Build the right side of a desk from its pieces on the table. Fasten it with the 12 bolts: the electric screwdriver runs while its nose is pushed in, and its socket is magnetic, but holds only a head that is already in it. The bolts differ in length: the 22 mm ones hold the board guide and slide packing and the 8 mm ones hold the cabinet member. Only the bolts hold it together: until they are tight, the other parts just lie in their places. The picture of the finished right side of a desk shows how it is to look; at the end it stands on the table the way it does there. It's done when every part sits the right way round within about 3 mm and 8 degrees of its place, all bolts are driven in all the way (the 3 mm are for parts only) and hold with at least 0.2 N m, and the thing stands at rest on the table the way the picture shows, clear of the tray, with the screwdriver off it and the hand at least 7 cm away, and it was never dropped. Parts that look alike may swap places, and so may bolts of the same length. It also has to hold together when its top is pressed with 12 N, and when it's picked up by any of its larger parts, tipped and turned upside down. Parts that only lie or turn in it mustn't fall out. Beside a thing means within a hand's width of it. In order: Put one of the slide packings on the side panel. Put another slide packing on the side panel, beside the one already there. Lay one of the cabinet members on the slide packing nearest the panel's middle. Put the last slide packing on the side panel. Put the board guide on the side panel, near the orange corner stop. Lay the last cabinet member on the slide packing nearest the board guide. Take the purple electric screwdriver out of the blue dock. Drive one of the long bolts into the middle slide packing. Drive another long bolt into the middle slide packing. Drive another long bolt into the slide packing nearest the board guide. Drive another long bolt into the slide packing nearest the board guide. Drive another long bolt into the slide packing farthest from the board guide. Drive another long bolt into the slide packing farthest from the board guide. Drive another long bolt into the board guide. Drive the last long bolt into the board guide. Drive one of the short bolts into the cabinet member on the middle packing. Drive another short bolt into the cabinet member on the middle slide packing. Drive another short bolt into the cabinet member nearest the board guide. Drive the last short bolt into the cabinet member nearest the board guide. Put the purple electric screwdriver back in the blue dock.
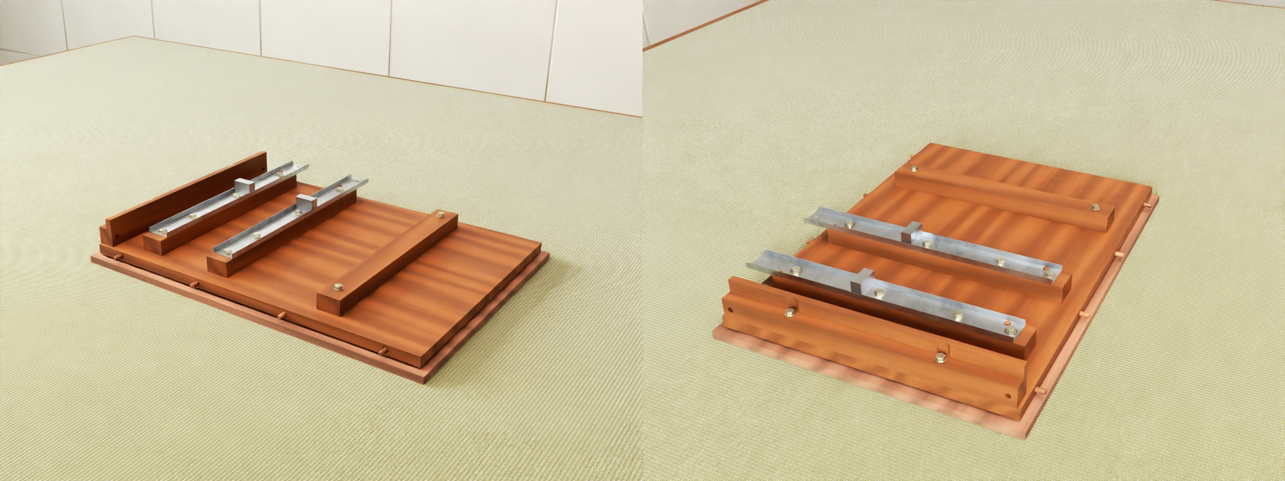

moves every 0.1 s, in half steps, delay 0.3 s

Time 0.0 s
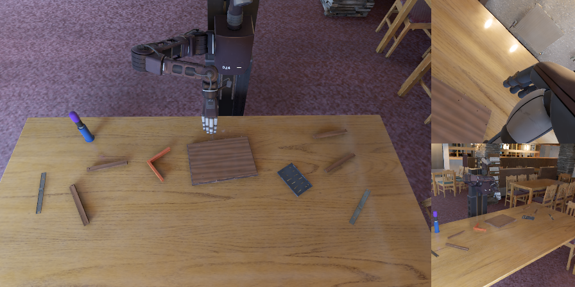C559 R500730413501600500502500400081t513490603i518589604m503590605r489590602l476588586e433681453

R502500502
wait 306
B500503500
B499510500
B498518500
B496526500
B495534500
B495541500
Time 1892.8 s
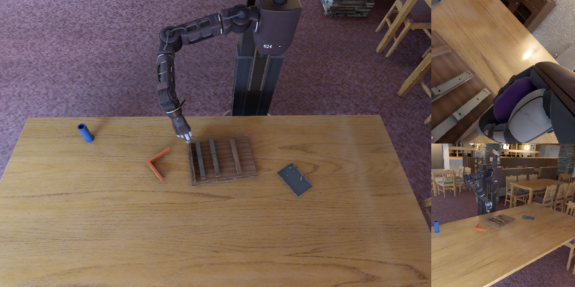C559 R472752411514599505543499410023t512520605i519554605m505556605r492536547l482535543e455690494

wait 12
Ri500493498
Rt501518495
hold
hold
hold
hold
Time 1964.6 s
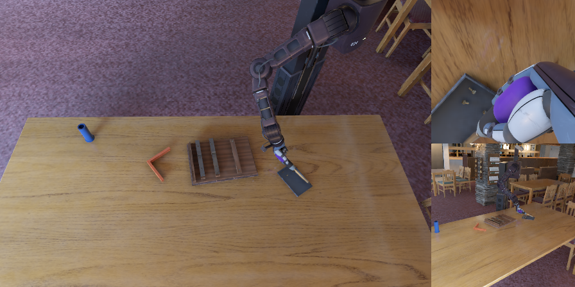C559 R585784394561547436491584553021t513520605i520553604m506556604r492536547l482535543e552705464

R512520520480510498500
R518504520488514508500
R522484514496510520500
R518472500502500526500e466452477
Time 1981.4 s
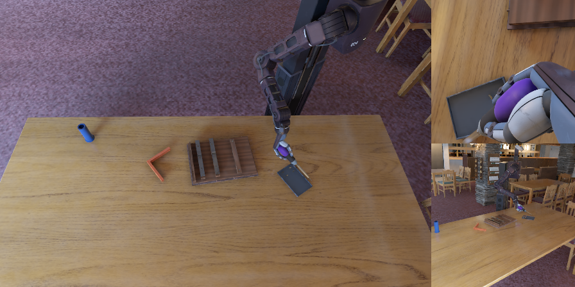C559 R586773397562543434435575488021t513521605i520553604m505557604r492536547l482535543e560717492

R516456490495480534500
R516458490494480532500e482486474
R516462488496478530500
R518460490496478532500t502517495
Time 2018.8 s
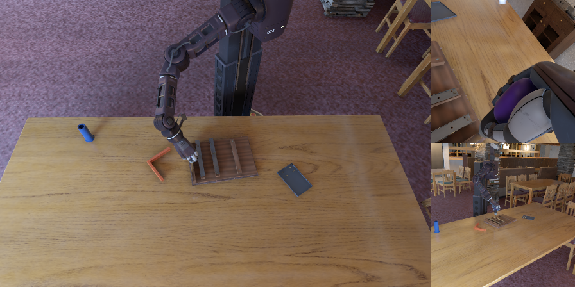C559 R478753387515598512566499425021t513520604i520552604m505556604r492536547l482535543e464685459

hold
hold
hold
hold
hold
hold
hold
hold
hold
hold
hold
hold
hold
hold
hold
hold
Ri499495499
hold
Ri499495498
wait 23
R502500502t502525492i499492497m500486493
R502504502t502528490i499490496m500485492
R504508504t502529489i498489496m500484492
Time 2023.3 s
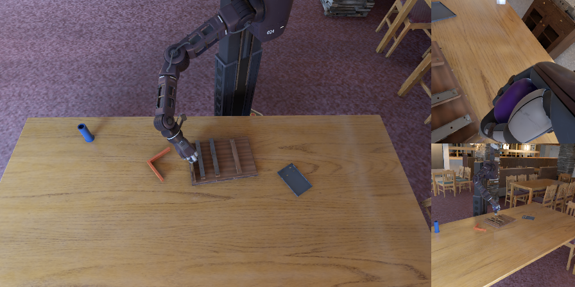C559 R478753387515598512566499425021t513520604i519552604m505556604r492536547l482535543e464685459

R504512504m499484493
R502514502
R502518502
R502520504500502500500t501528490
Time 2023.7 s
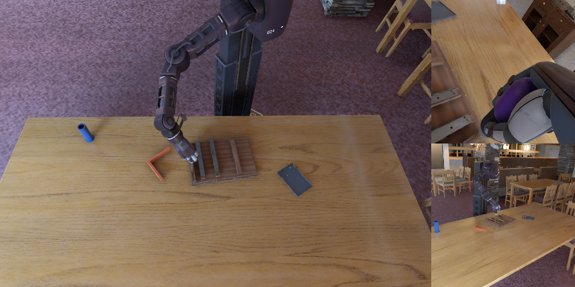C559 R478754387515598511566499424020t513521604i519552604m506556603r492536547l482535543e465686459

R500522504
R500524504
R500526502t501530488i499490497m500487496
R500526504t501530488
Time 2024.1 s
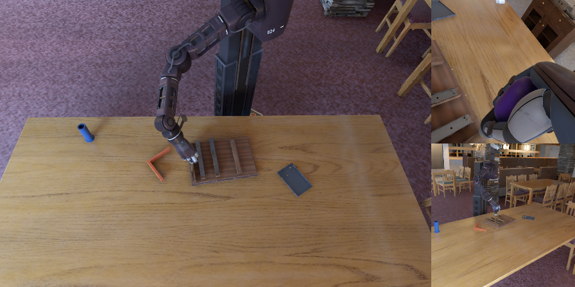C559 R478754386515598511565498424020t515521604i519552604m504555603r492536547l482535543e466687458

R500526504
hold
R500526504502502500500
hold
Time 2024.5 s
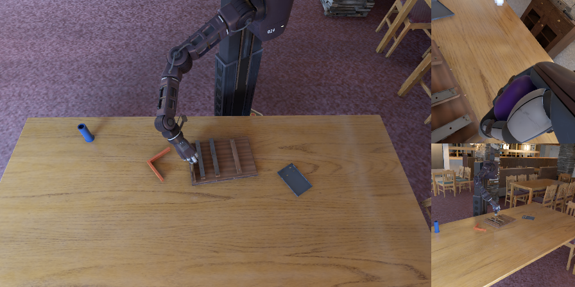C559 R478755386515598510565498424019t517522604i519552604m504555603r492536547l482535543e466688458

hold
hold
hold
hold
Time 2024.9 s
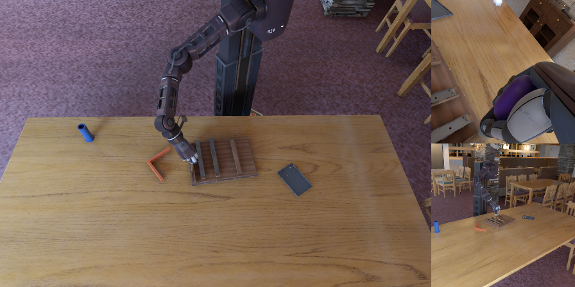C559 R478755386516598510564498423019t517522604i519552604m504555603r492536547l482535543e466688458

R500526506
hold
R502526506
R504526504502502502500
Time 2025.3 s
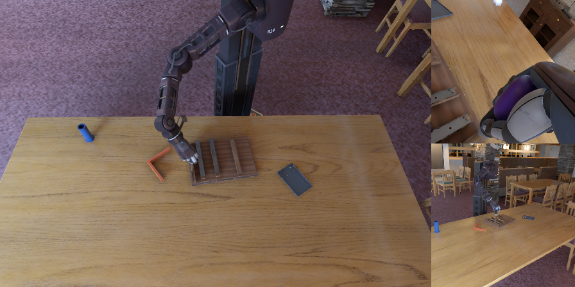C559 R478755386516598510564498423019t517522604i519552604m504555603r492536547l482535543e466688458

hold
hold
R498526506502500500500m501488496
hold
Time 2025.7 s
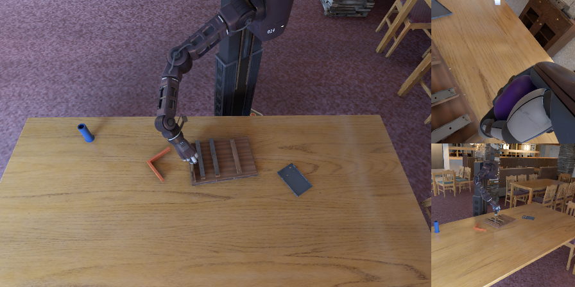C559 R478755386515598510563498423019t517522604i519552604m504555603r492536547l482535543e466688458

R500526506
hold
hold
R500526506502502500500
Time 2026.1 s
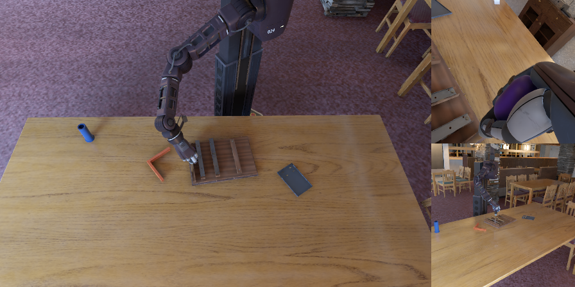C559 R478755386516598510563498422019t517522604i519552604m505555604r492536547l482535543e466688458

hold
hold
hold
R502526504502500502500
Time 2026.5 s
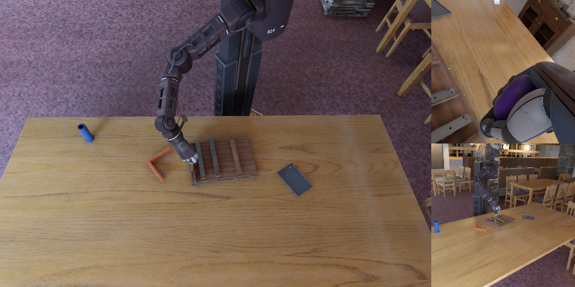C559 R478755386516598510562498422019t517522604i519552604m505555604r492536547l482535543e466689458

hold
hold
R500526506502502500500
hold
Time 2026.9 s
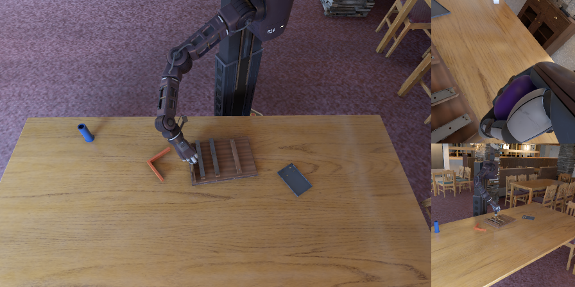C559 R478755386516598510562498422019t518522604i519552604m505555604r492536547l482535543e466689458

R500526506
hold
hold
hold
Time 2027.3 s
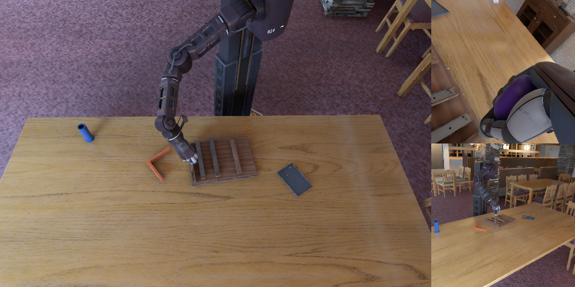C559 R478756386516598510562498421019t518522604i519552604m505555604r492536547l482535543e466689458

R502528506
R502528506502502502500
hold
hold
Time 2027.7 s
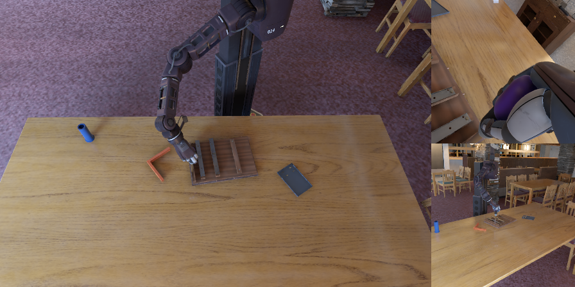C559 R478756386516598510562498421019t518522604i519552604m505555603r492536547l482535543e466689458

hold
hold
hold
hold
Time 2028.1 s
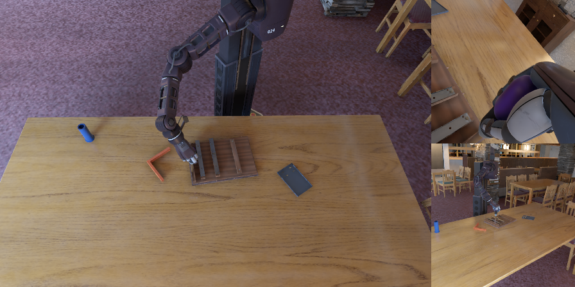C559 R478756386516598510561498421019t518522604i519552604m505555603r492536547l482535543e466689458

hold
R500526504502502500500
hold
hold
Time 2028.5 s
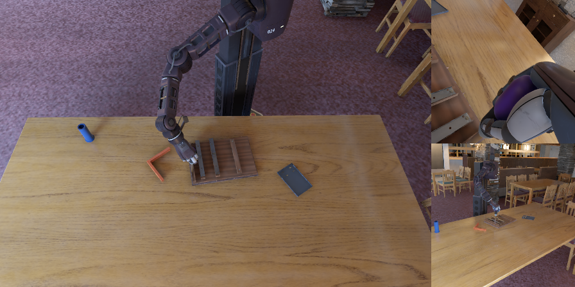C559 R478756386516598510561498421019t518522604i519552604m505555604r492536547l482535543e466689458

hold
hold
hold
R502524506
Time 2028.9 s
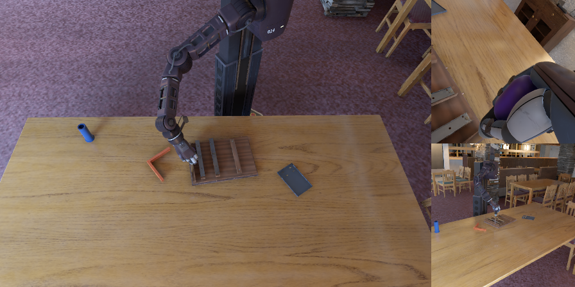C559 R478756386516598510560498420019t518522604i519552604m505555603r492536547l482535543e466689458

hold
hold
R502524506500502502500
R500500496500500500500
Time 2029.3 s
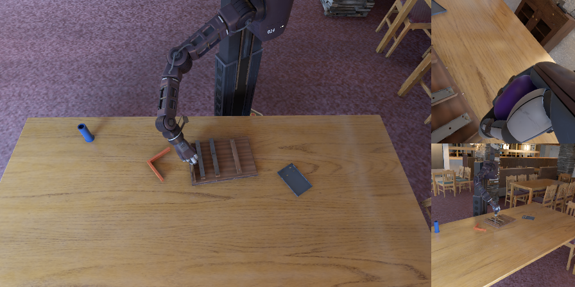C559 R478756386516598510560498420018t517522604i519551604m505555604r492536547l482535543e466689459

R500500498
hold
hold
hold
